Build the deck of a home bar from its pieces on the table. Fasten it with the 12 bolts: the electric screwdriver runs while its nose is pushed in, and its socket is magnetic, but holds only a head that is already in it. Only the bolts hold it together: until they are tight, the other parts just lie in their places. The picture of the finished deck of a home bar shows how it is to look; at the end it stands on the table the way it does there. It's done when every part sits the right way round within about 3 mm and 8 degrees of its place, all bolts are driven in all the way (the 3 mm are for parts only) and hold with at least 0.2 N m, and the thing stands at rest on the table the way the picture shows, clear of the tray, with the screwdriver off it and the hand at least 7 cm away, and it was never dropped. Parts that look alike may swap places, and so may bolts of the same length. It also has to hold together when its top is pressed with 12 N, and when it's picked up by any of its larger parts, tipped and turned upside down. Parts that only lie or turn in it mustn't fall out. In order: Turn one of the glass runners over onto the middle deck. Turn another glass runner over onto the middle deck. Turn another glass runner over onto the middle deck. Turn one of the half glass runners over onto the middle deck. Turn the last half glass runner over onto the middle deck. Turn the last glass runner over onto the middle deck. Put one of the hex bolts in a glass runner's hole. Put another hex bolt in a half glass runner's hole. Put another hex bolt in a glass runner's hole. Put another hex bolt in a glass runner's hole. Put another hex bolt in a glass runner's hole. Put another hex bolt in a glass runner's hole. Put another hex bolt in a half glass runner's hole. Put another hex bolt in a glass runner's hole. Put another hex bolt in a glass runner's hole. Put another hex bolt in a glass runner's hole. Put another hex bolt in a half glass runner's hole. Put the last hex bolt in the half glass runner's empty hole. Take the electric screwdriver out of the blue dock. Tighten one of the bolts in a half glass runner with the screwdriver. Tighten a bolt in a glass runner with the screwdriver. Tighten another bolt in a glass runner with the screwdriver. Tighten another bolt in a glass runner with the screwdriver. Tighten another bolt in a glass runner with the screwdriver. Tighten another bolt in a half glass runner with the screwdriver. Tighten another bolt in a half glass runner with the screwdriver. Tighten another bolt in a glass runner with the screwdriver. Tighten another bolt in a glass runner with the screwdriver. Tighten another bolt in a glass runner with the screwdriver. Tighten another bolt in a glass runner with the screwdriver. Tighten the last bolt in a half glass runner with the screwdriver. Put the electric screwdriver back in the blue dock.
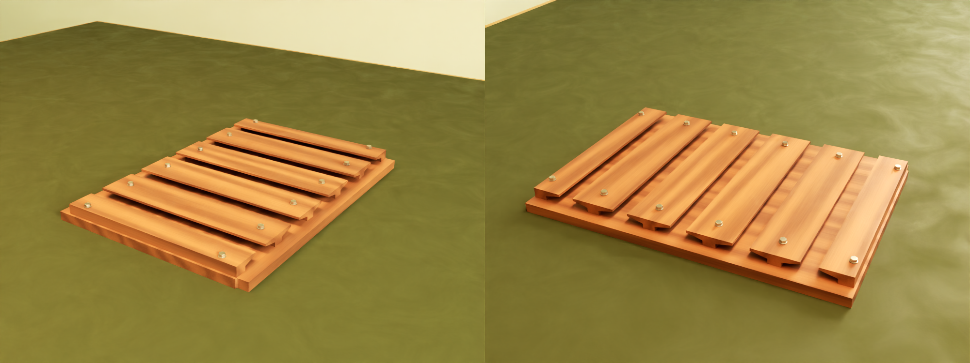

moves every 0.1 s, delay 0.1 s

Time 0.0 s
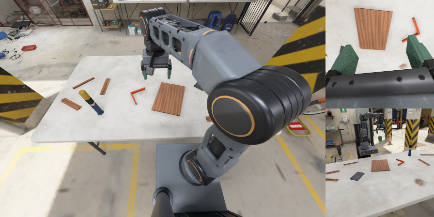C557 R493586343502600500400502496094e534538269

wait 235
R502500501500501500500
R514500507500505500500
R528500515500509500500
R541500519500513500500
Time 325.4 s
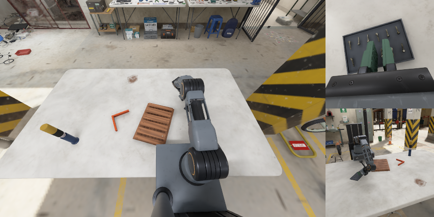C557 R557678372559555441429500430013e534598335

hold
hold
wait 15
R500501500
R500504500
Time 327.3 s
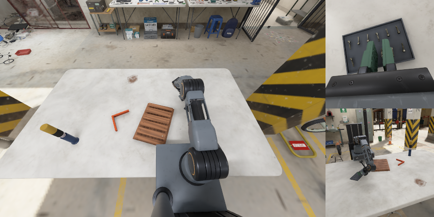C557 R557678372559555441429500430013e534599335

R500506500
R500506501
R500504501
R500503500
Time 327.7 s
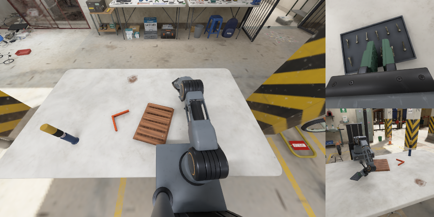C557 R557680372559555441429500430013e534600335

hold
R500501500
R500501500500500500487
hold
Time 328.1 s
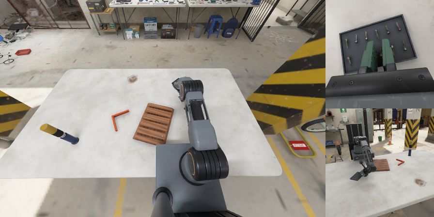C557 R557681372559555441429500430013e534601335

hold
hold
hold
hold
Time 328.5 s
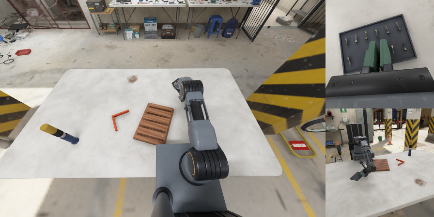C557 R557681372559555441429500430006e534601335

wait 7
R500499500
R500496500
R499491500
R494485497502502501500
R487480493506504501500
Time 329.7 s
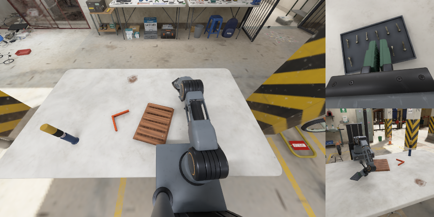C557 R557680372559555441429500430006e534600335

R476480488510506502500
R467484484514509504500
R462489481515510505500
R461492480516511505500
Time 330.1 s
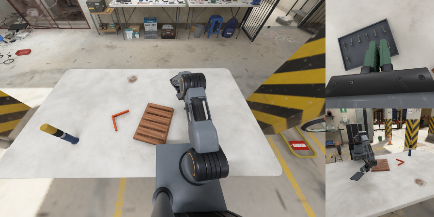C557 R548672367553564444424507436006e531586331

R461494481516511504500
R460494482516511504500
R460495482516511504500
R461496482516511505500
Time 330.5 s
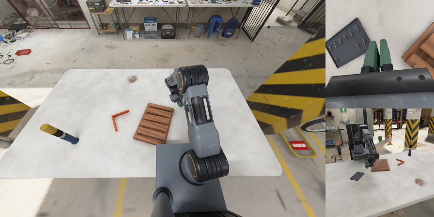C557 R532669359541579454415516450006e526572322

R462498481516510505500
R462498482516510505500
R462498482516510504500
R462497483516511504500
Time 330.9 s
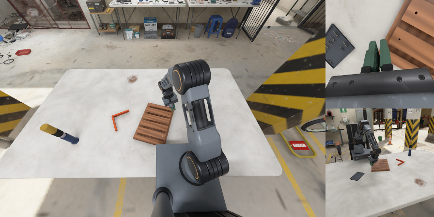C557 R516668351530590469407520468006e521561312

R462498482516511505500
R462500482516510505500
R461501482516510504500
R461501483516510504500
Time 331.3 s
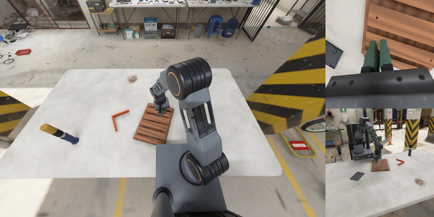C557 R500668344521597488403519487006e516554302

R461501483516510505500
R461502483516510505500
R461504483516510505500
R461505483516510504500
